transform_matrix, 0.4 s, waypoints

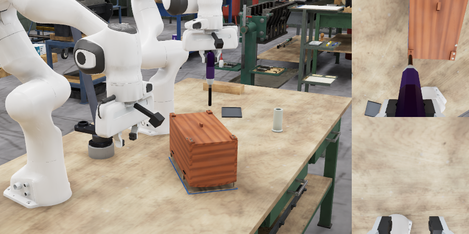R 440 -460 299, 0 0 -100, -4 -100 0, 43. L 371 186 377, 4 -4 -100, -72 -69 0, 28. Camera 1131 -1455 757, -46 83 -32, 88 48 -1
right matrix: 0.999 -0.043 -0.001 0.440 -0.043 -0.999 0.001 -0.460 -0.001 -0.001 -1.000 0.299; gripper: 0.043
left matrix: 0.689 -0.724 0.039 0.371 -0.723 -0.690 -0.040 0.186 0.056 -0.001 -0.998 0.377; gripper: 0.028

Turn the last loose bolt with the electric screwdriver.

right matrix: 0.990 -0.069 -0.122 0.439 -0.069 -0.998 0.008 -0.440 -0.123 0.000 -0.992 0.298; gripper: 0.016
left matrix: 0.689 -0.724 0.039 0.372 -0.723 -0.690 -0.040 0.185 0.056 -0.001 -0.998 0.385; gripper: 0.000
